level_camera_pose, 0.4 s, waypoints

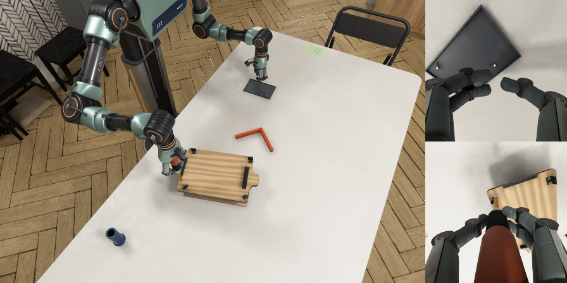R -173 852 470, 3 100 0, 45 -1 89, 19, tips 0 -18 145, 12 16 146, -12 18 146. L 186 1043 1096, 0 100 1, -31 -1 95, 11, tips 0 14 130, 12 -14 131, -12 -14 131. Base. Camera 1088, -4 83 56, 100 5 0
R457713367503600500545499589019t500500500i500500500m500500500 L547761524500600501469499595011t500500500i500500500m500500500 B500500500

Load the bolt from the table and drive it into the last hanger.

R457707367503600500545499589004t500531482i500475489m500473487 Lm500501500
